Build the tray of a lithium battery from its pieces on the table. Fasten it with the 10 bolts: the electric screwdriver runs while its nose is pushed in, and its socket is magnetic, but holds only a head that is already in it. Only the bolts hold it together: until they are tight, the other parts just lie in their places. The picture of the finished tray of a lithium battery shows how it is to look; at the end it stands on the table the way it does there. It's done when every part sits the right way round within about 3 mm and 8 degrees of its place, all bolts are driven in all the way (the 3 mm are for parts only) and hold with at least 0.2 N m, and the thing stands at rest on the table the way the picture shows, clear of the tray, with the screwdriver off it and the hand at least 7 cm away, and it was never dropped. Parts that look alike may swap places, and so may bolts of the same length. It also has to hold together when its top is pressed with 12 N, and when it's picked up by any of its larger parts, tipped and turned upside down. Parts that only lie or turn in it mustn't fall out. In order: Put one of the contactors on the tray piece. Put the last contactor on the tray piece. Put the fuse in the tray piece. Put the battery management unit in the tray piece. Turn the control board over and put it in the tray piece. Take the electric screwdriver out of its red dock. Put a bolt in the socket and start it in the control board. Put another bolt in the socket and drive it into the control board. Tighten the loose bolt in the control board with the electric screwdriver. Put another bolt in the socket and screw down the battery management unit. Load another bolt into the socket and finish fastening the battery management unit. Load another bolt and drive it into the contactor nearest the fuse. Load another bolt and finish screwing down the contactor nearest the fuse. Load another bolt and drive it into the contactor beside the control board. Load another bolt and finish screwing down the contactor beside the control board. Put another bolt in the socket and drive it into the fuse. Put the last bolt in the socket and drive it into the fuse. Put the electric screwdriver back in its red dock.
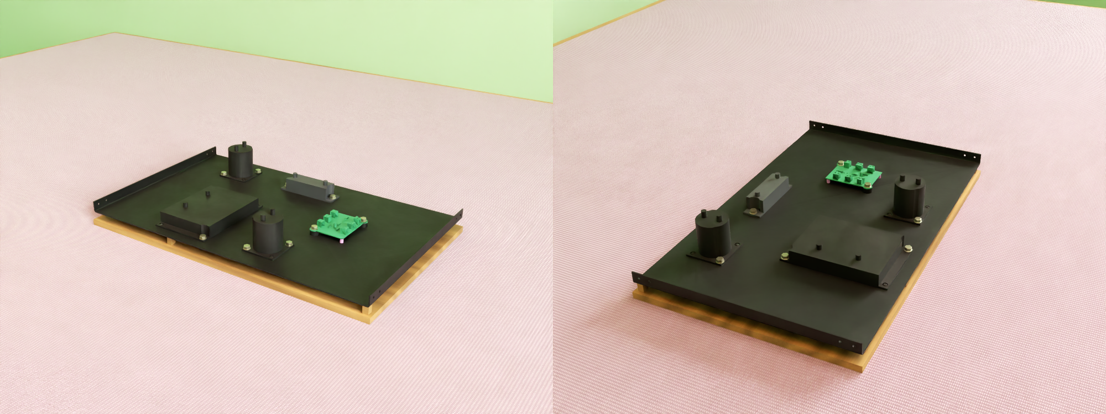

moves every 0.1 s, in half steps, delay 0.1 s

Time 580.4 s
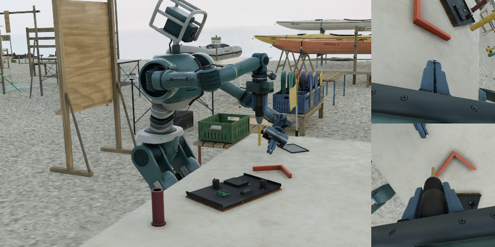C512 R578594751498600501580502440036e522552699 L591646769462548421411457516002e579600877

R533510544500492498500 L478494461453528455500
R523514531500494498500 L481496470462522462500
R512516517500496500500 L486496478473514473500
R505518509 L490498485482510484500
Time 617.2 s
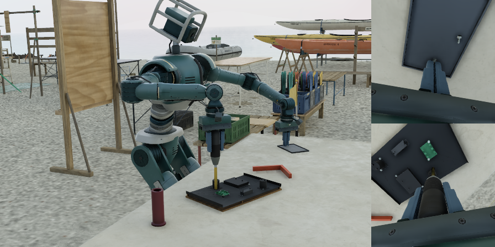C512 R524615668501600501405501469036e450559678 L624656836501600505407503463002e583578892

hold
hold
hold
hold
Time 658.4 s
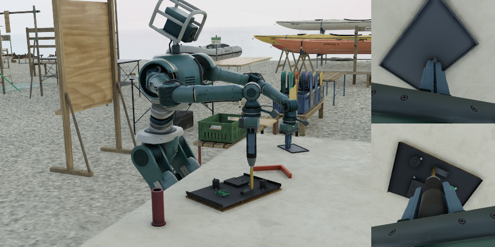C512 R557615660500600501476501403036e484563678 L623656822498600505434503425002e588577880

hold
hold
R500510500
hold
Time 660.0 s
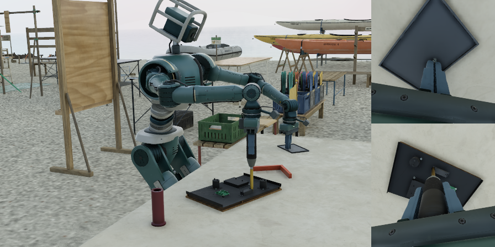C512 R557615660500600501476501403036e484563678 L623656822498600505434503425002e588577880

R500510500
hold
hold
R500510500
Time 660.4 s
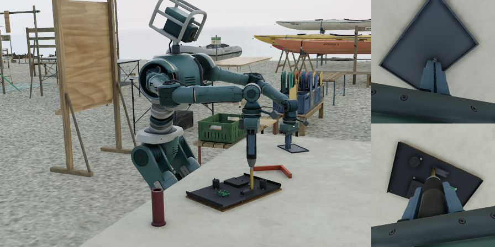C512 R557615660500600501476501403036e484563678 L623656822498600505434503425002e588577880

hold
hold
R500510500
R500512500
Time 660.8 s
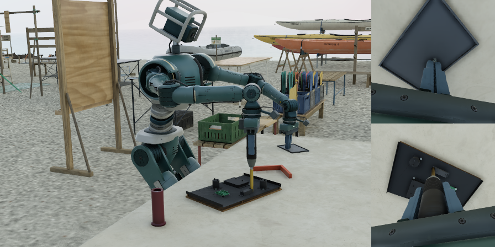C512 R557616660500600501477501403036e484563678 L623656822498600505434503425002e588577880

hold
R500510500
hold
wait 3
Re502538504
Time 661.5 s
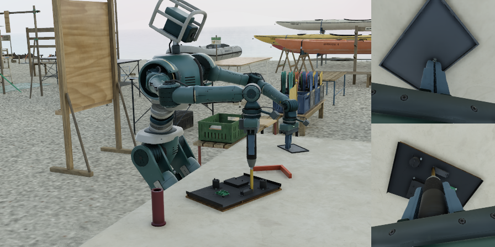C512 R557616660500600501476501403036e484563678 L624656822498600505434503425002e588577880

Le502494498
hold
hold
hold
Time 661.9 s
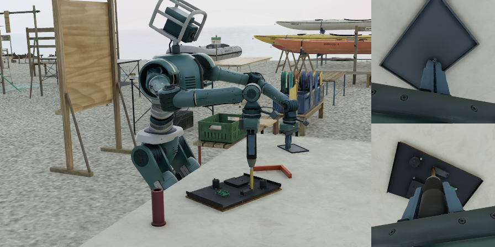C512 R557616660500600501476501403036e485568679 L624656822498600506434503425002e588577880

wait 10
R500508500
R500506500 L500498500
R500502500 L496492496498502500500
R500494500 L495486489494506501500
R502484504 L488482477487512505500
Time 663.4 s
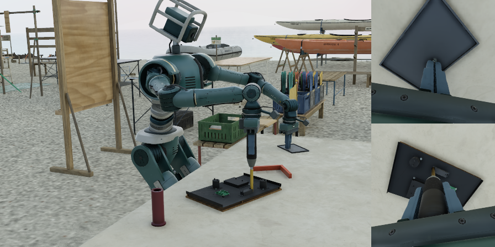C512 R557615660500600501476501403036e485567679 L623656822498600505434503425002e588576881

R505474511500498500500 L482482466481518508500
R510460523500494500500 L471484455473526509500
R510458535500490500500 L464486442465534510500
R515464550500486500500 L457490429457542509500
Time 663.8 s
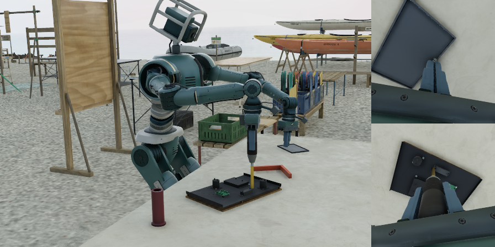C512 R558611662499600501478501402036e485566679 L620652815494600493425490435002e588576882

R519468566500482500500 L451492418449546509500
R523472583500476500500 L445494414443548506500
R526478595502472500500 L445492414439546501500
R527484602502470500500 L445490414438544497500
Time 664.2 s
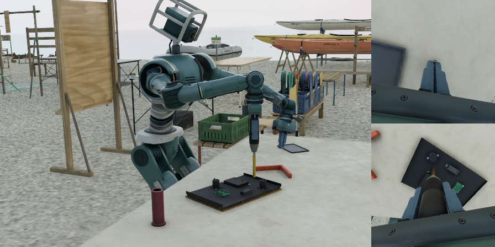C512 R562604675499600501491501400036e488564679 L609650799481591463410469470002e586582883

R527486604500468500500 L445490412436542495500
R527486604500468500500 L447490414435538491500
R529486604500470500500e546482517 L447490416435534487500
R529484602500470500500 L450490420437528485500e471564471
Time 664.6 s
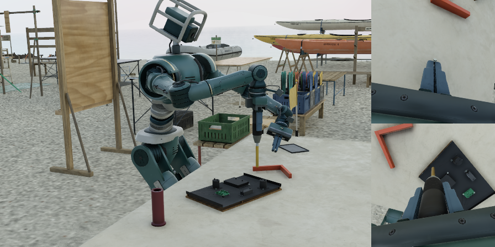C512 R569601699499600501516501401036e499563683 L597648778466565432406470518002e581596879

R529482602500468500500 L454490427439524485500
R529482604502468500500e555474530 L462488440447518484500
R527488602502470500500 L467494452459514488500
R527482600500470500500 L478492465469508491500
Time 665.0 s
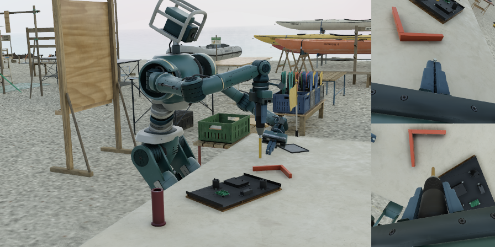C512 R574599718498600501536501407036e507560687 L588646765459540418409489540002e576606873

R525482601500468500500 L484496476479506494500
R525484601500470500500e557482548 L493500487489504495500
R525486599500470500500e551466550
R523492589500472500500 L498500500
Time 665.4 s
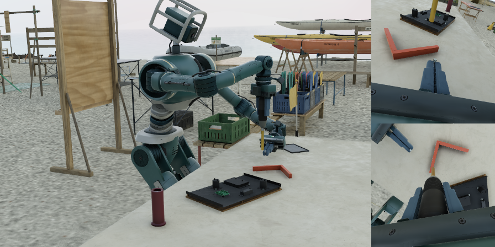C512 R580596739498600501555502417036e520557697 L585645759457528414411501545002e572611869

R522500577500476498500
R518508560502482498500
R513514546502488500500
R509516529500492500500
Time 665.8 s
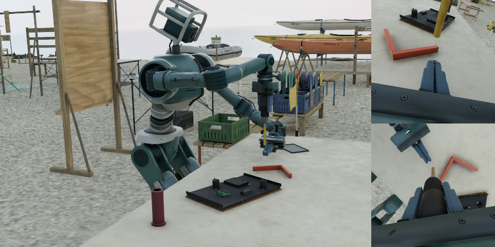C512 R584596756498600500569501428036e528554706 L585645759457528414411502545002e572611869

R504518515
R500518504500498500500
R498512502
R500504500
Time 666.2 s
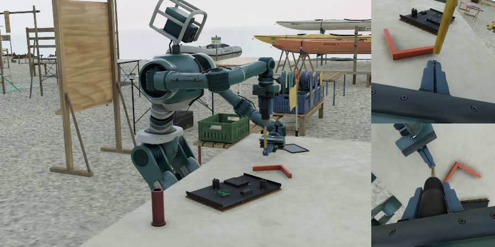C512 R585600760498600500572502430036e530555709 L585645759457528414411501545002e573611869

R500500500
L500498500
hold
hold
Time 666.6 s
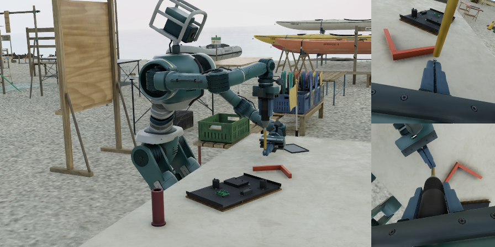C512 R585601760498600501572502431036e530556709 L585645759457528414411501545002e573611869

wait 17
L500496500
L500492500
L500490500
hold
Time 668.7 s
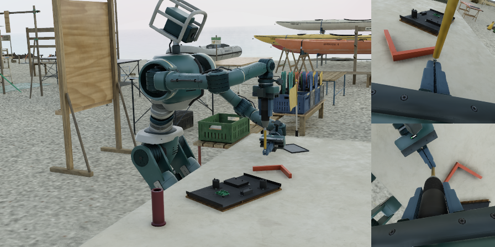C512 R585601760498600501572502430036e530556709 L585644759457529414411501545002e573610869

L500496500
hold
L500496500
hold
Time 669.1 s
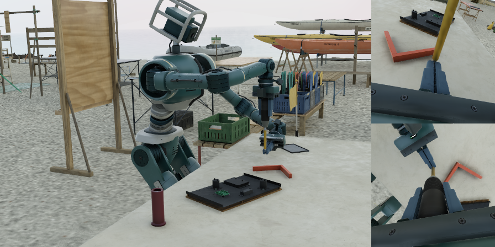C512 R585601760498600501572502430036e530556709 L585643759457529414411501545002e573610869

L500496500
hold
hold
L500496500
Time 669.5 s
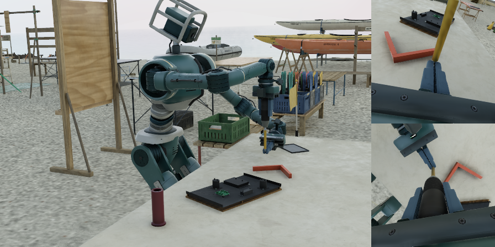C512 R585601760498600501572502431036e530556709 L585642759457529414411501545002e573610869

hold
L500498500
L500500500
hold
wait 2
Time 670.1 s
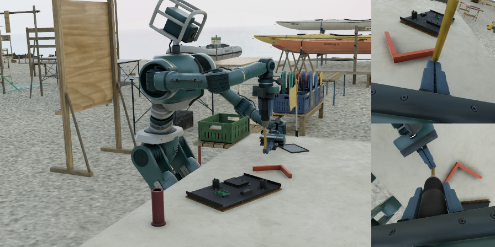C512 R585601760498600501572502430036e530556709 L585642759457529414411501545002e573610869

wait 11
R500498500500512500500
R500500500500528500500
R498500500500538500500
R498500500500538498500
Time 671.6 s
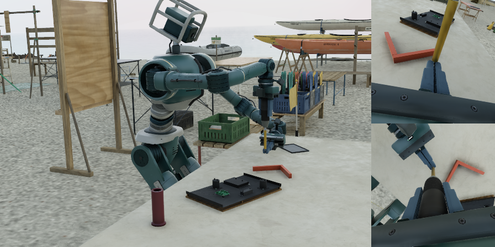C512 R585601760498600501562502422036e530556709 L585642759457528414411502545002e573610869

R498500500500538500500
R498500500500538500500
R498500500500538500500
R498500498500538500500
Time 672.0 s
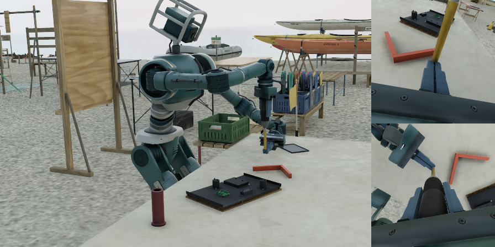C512 R585601760499600501538501408036e530556708 L585642759457529414411501545001e573610869

R500500498500538502500
R502500498500538502500
R502500500498538500500
R500500502498538500500
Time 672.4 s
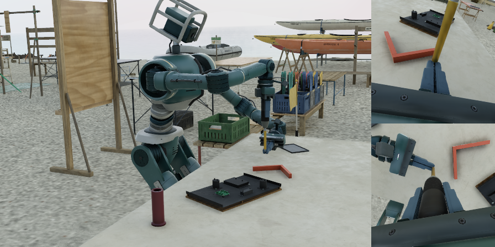C512 R585601759499600502512502401036e530556708 L585643759457529414411501545001e573610869

R500500502500538500500
R500500502500538500500
R498500502500538500500
R498500502500538500500
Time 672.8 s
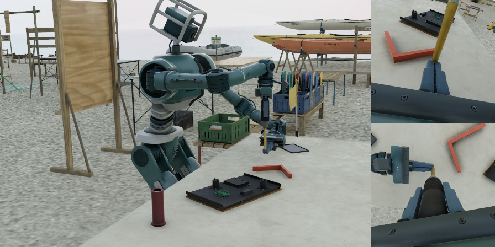C512 R585601760500600501484501401036e530556709 L585643759457529415411501545002e573610869

R498500500500538500500
R498500498500538500500
R498500498500538500500
R500500498500538500500
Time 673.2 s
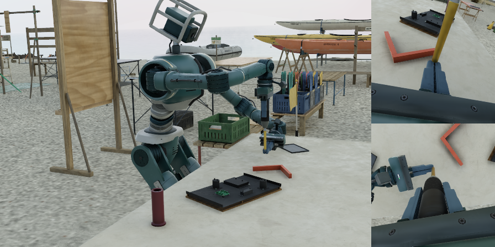C512 R585601759500600501457501410036e530556709 L585642759457529414411501545001e573610869

R500502500500538500500
R500500500500538500500
R500500500500526500500
hold
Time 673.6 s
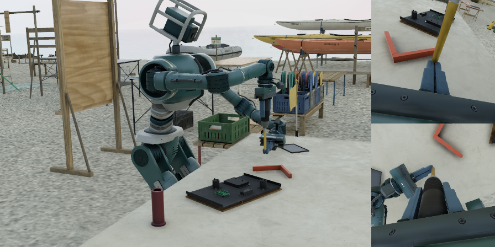C512 R585602759501600501435502424036e530556708 L585643759457529415411501545001e573610869

hold
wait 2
L500498500498500502500
hold
hold
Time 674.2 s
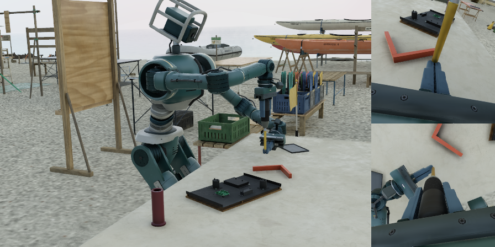C512 R585602759501600501433502426036e530556708 L585642759457528414411501545001e573610869

hold
hold
L500500500500500500514
L500500500500500500506
R500496502
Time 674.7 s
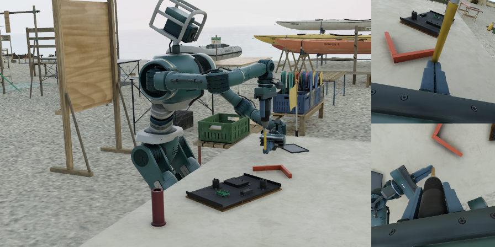C512 R585602759501600501433501426036e530556708 L585642759457528414411501545005e573610869

R500484502
R500470500
R500464500
R500466500
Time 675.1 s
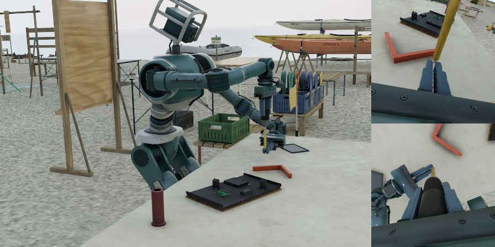C512 R585598759501600501433502425036e530554709 L585642759457528414411501545005e573610869

R500478500
hold
hold
hold
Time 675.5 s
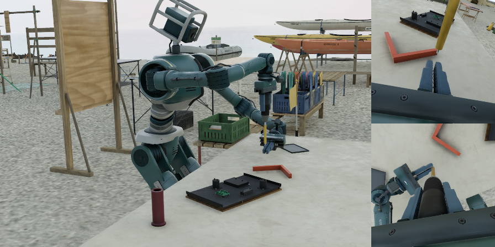C512 R585595759501600501433502426036e530553709 L585642759457528414411501545005e573610869

hold
hold
hold
hold
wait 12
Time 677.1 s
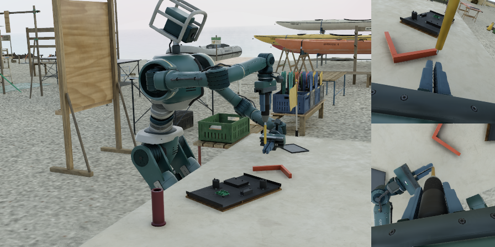C512 R585595759501600501433502426036e530553709 L585642759457528414411501545005e573610869

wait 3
L500500502500500500540
R500492500500502500500 L499498506502500498540
R498484498 L499496512504500496540
R497468494500506500500 L498490522511500493540
R495452489500508500500e494468497 L496486536517500490532
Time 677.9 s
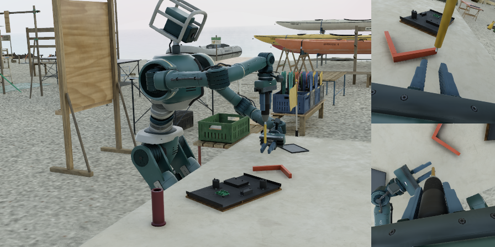C512 R585593759501600501432502426036e530551709 L585642761457531415411502545032e574608872

R494434483500512500500e489446495 L496480552526500487500
R492418479500514500500e480426496 L495476568532500483500
R489412469500518500500e473420493 L495470580538500480500
R486412460500520500500e465424490 L494468592543500478500
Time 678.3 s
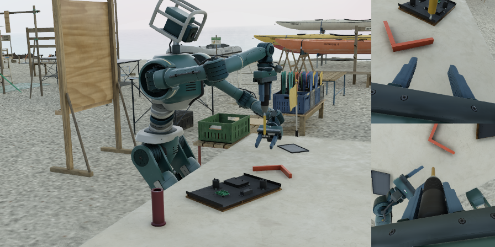C512 R584581756501600501427501432036e528542708 L584638770461548421411502545060e578599882

R482422448500520500500 L498462596545500477500
R477438437500520500500e454450477 L497464600545500477500
R472458425500520500500 L497462598547500477500
R469472414498520500500 L497462600547502477500
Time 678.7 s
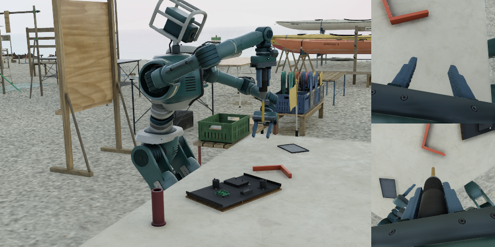C512 R580566745501600502418501443036e520529704 L584631790472575440411503545060e580583895

R466488404498520500500e445498454 L497458598547502477500
R465494398500520500500e437496453 L495458600547502477500
R463496395500520500500e432492458 L496460596545500477500
R463498395500520500500 L498464588541500478500
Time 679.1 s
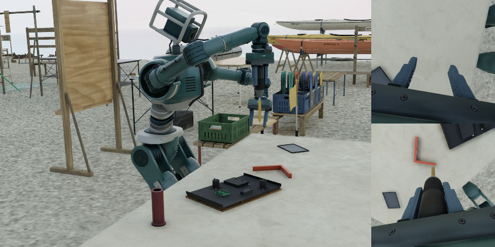C512 R573562726501600501410502456036e507528695 L583623811487594468411504546060e578572902

R463498397500522500500 L500470574534502484500
R465498396500522502500 L499474560527502489500
R463498395500520502500 L497482542521500492500
R463498395500520500500e452508479 L499488528515500494500
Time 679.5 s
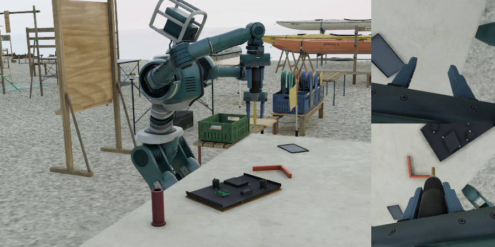C512 R565562704501600501405502470036e495529687 L583616827500600492412504547060e577566905

R461496395498522500500 L498494514
R463496393498522500500
R465500398500520500500
R464506402500520500500
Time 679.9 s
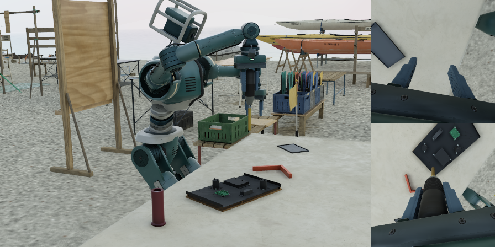C512 R557562682501600501401501485036e486531683 L582614830503600498412503547060e576565906

R467518412500520500500 L500500500
R472534423498518500500
R477554437498518500500
R481568452500516500500
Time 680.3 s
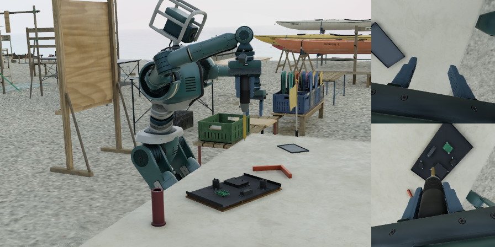C512 R550567663501600501400501499036e482535681 L582614830503600498412503547060e577565906

R486584464500516500500
R489596473500516500500e481530490
R492600479500514500500
R494596481500514500500
